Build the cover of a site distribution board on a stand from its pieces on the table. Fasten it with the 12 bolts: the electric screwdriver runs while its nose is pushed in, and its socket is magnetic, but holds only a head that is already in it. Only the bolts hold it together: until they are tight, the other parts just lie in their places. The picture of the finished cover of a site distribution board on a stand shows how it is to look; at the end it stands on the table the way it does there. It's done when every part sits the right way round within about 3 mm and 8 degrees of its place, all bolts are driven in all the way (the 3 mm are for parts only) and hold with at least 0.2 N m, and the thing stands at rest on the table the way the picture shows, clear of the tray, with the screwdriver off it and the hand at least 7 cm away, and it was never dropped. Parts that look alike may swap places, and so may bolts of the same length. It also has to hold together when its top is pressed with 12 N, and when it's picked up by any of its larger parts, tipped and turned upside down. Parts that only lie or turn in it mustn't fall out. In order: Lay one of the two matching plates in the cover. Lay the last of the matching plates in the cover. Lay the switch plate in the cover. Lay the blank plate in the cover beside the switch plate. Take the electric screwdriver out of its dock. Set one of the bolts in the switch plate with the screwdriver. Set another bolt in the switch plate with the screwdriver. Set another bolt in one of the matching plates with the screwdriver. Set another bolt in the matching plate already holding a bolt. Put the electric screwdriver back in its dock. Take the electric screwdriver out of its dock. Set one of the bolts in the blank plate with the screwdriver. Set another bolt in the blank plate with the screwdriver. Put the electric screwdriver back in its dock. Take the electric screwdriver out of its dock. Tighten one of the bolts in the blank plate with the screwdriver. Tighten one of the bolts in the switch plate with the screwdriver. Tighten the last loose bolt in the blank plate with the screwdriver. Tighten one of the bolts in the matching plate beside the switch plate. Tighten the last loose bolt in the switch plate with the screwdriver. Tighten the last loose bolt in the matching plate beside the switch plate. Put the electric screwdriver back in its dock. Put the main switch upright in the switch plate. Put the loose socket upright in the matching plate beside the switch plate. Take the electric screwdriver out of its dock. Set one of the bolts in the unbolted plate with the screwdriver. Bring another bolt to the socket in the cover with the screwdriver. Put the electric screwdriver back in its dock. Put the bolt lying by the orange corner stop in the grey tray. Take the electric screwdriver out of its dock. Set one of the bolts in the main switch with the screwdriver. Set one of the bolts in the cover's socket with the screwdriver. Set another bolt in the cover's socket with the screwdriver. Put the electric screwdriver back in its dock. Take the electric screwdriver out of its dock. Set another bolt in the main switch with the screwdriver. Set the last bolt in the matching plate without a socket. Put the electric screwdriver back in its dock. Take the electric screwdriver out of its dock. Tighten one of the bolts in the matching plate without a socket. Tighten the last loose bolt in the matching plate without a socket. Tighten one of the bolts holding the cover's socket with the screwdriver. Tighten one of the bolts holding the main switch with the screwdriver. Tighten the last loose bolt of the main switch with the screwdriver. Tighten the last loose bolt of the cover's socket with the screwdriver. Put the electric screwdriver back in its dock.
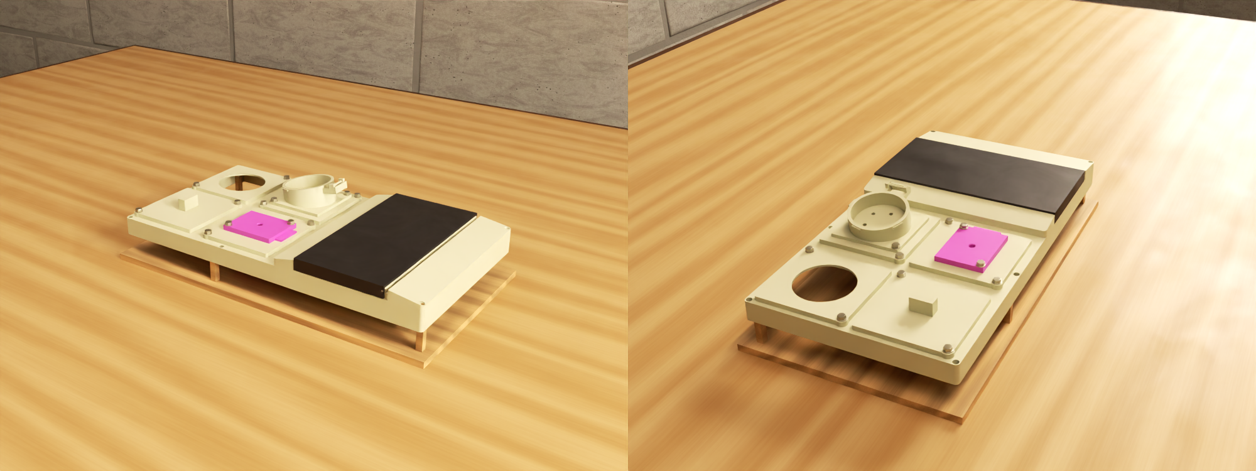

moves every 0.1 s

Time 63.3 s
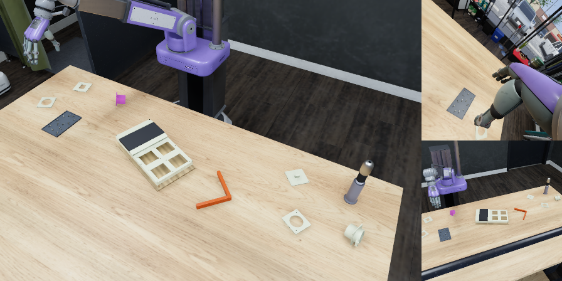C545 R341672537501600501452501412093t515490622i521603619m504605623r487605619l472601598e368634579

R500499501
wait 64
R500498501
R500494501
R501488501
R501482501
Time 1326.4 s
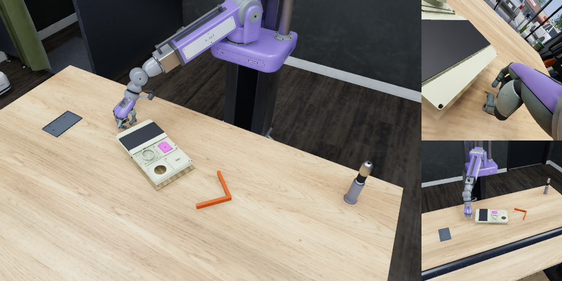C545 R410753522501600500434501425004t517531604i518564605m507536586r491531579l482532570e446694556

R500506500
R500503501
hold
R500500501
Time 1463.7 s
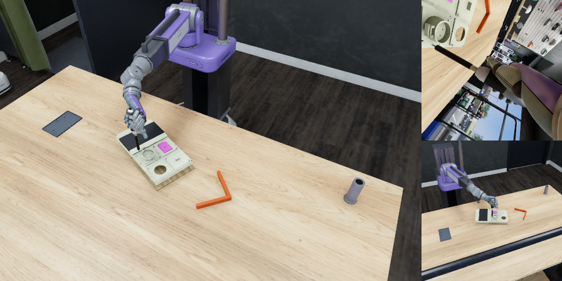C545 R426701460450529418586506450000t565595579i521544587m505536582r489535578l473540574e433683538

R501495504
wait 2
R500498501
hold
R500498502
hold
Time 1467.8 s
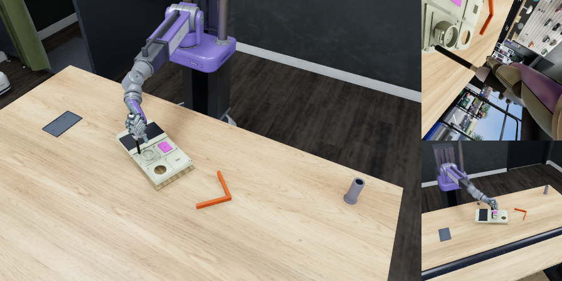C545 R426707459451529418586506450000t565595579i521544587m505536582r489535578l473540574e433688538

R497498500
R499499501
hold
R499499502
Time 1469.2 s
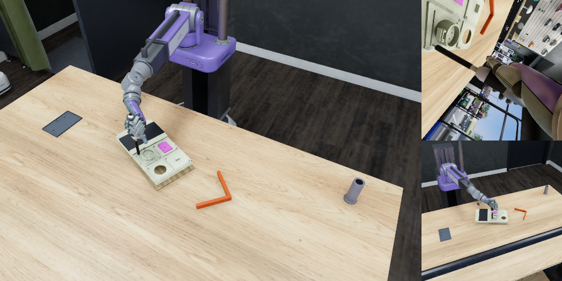C545 R425708459450529418586506450000t565595579i521544587m505536582r489535578l473540574e433688538

hold
hold
R500499502
hold
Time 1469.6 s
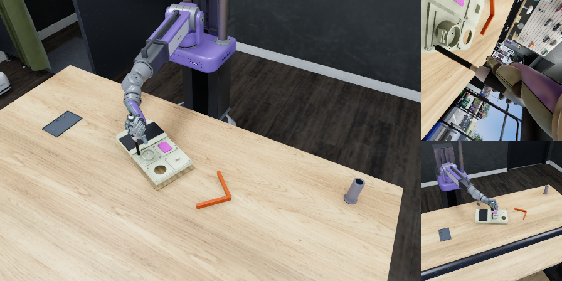C545 R425708459451529418586506450000t565595579i521544587m505536582r489535578l473540574e433689538

R499499501
R499499501
hold
R500499501
hold
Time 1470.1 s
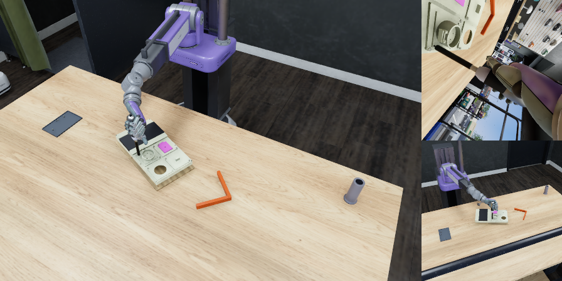C545 R425708459451529418586506450000t565595579i521544587m505536582r489535578l473540574e433689537

hold
R499499502
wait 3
R500499501
R499500500
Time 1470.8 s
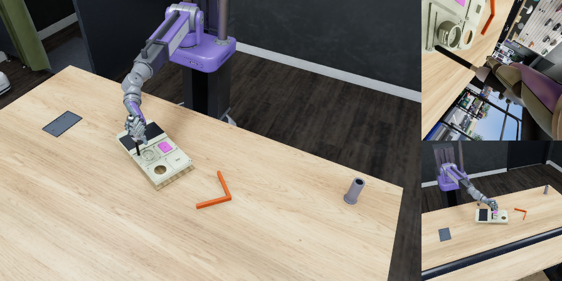C545 R425709459451529418586506450000t565595579i521544587m505536582r489535578l473540574e433689537

R499501500
R498503500
R498503499
hold
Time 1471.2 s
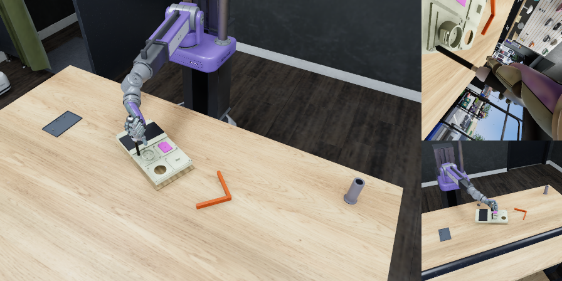C545 R425709459451530418586506450000t565595579i521544586m505536582r489535578l473540574e432689537

hold
hold
hold
hold
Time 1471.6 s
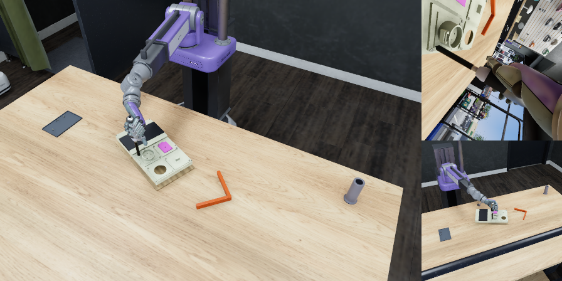C545 R425709459451530418586506450000t565595579i521544586m505536582r489535578l473540574e432689536

hold
hold
hold
hold
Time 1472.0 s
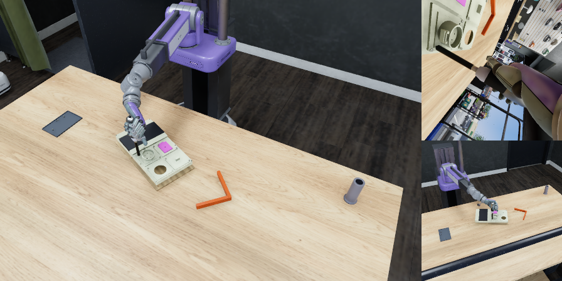C545 R425710458451530418586506450000t565595579i521544586m505536582r489535578l473540574e432689536

hold
hold
hold
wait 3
R500501501
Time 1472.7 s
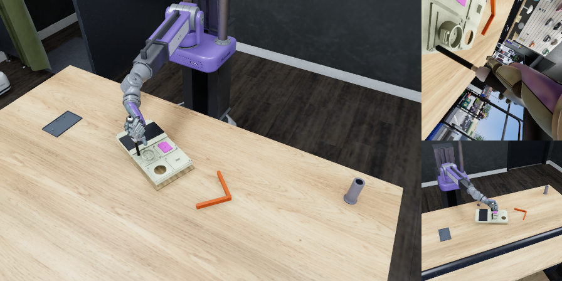C545 R425710459451530418586506450000t565595579i521544586m505536582r489535578l473540574e432689536

R500502501
hold
R499501500
hold
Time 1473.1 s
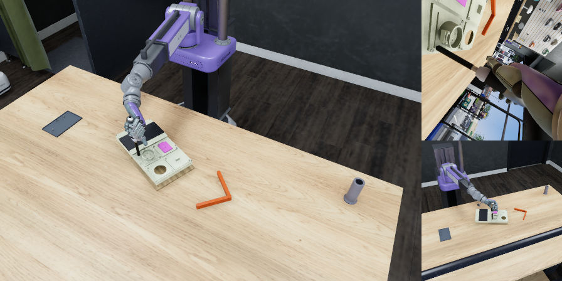C545 R425710459451530418586506450000t565595579i521544586m505536582r489535578l473540574e432690537

hold
hold
hold
hold
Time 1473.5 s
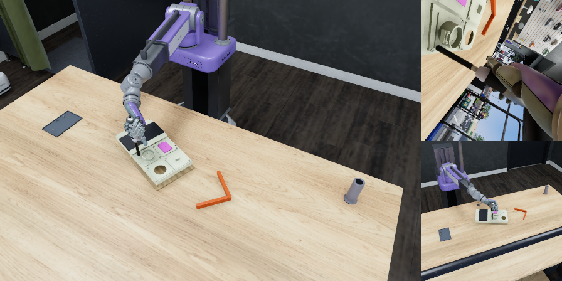C545 R425710459451530418586506450000t565595579i521544586m505536582r489535578l473540574e432690537

hold
hold
R500499501
R500498501
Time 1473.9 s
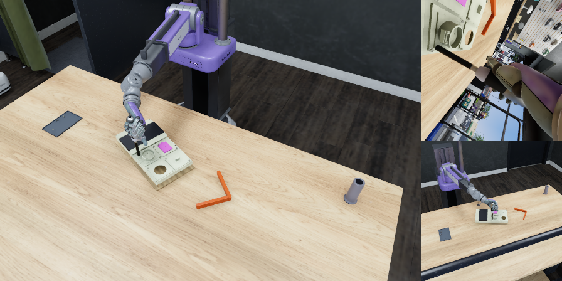C545 R425709459451530418586506450000t565595579i521544587m505536582r489535578l473540574e432689537

R500498501
R500499501
hold
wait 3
R500500502
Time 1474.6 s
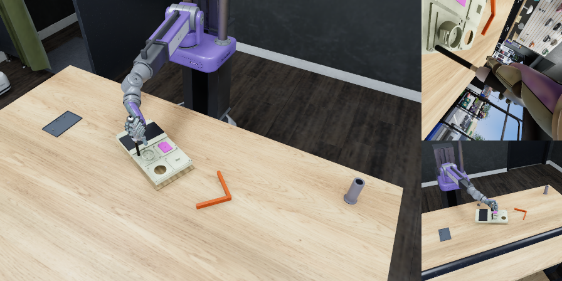C545 R425709459451530418586506450000t565595579i521544586m505536582r489535578l473540574e432689537

hold
R501499502
R498498502499500498500
R493499504497500494500
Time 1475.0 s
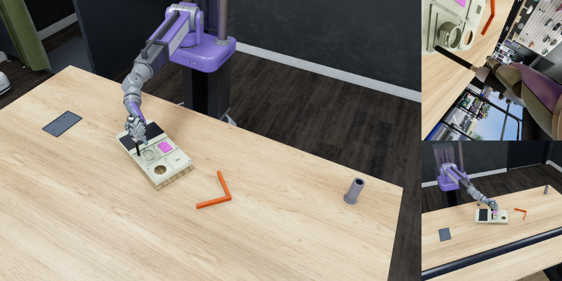C545 R425709459451529418586505450000t565595579i521544587m505536582r489535578l473540574e432690537

R489499506496500491500
R487500507496500489500
R488500505497500490500
R493499503
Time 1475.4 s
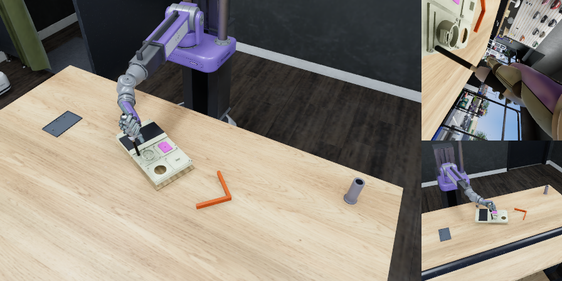C545 R420710461455532416586490450000t565595579i521544587m505536582r489535578l473540574e426693540

R498498502
hold
hold
R498498502499500498500
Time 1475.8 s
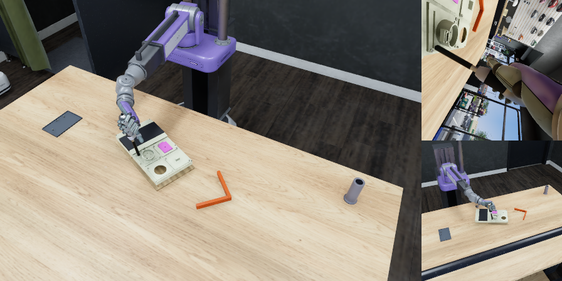C545 R420710461455532416586490450000t565595579i521544587m505536582r489535578l473540574e426693540

R492500504498500492500
R485503507496500487500
R483504508495500485500m500499494
R485504507496500487500
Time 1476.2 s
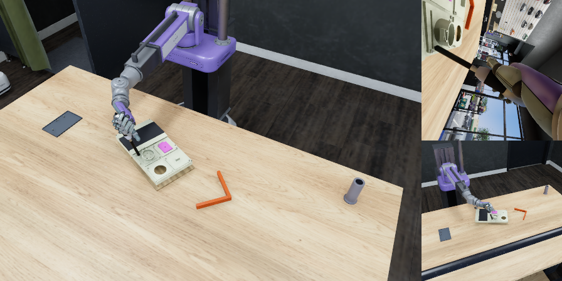C545 R415711463460533415583474451000t566595579i521544587m505536582r489535578l473540574e420697542

R491502504498500492500
R498499502
R500497501
R500496501
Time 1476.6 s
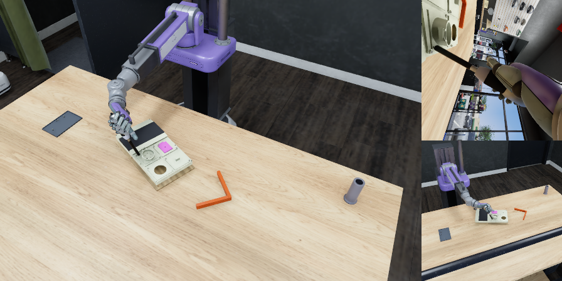C545 R413712463462534414581467451000t566595579i521544587m505536582r489535578l473540574e418699543

hold
hold
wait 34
R499496502
R498494502
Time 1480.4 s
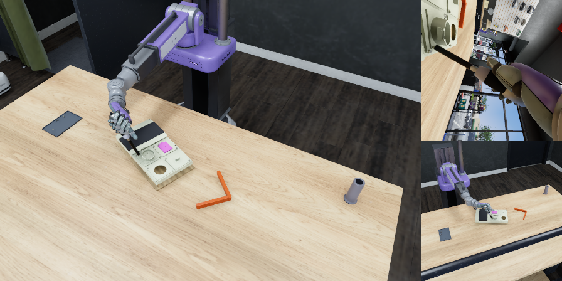C545 R413711463462534414581467451000t566595579i521544587m505536582r489535578l473540574e418698543

R499491501501500502500
R501488501501500504500
R504485500502500507500
R506484500504500510500
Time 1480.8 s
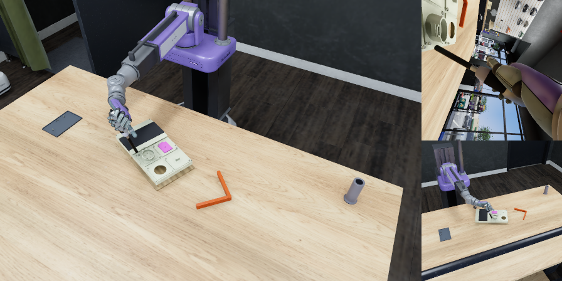C545 R413707463460533414583473451000t566595579i521544587m505536582r489535578l473540574e419694542

R510485499505500513500
R513486498506500514500
R511489498507500513500
R507491499509500511500
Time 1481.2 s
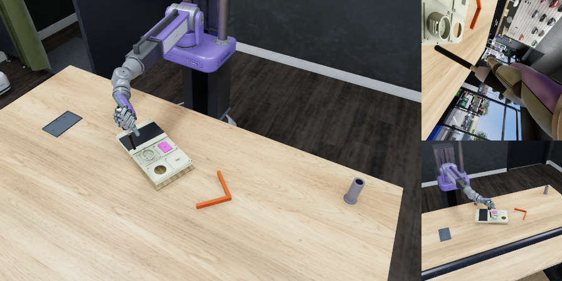C545 R418702462454532417586494450000t566595579i521544587m505536582r489535578l473540574e425685540

R500495501511501507500
R493498503513503503500
R487502505515504499500
R482504507516505497500
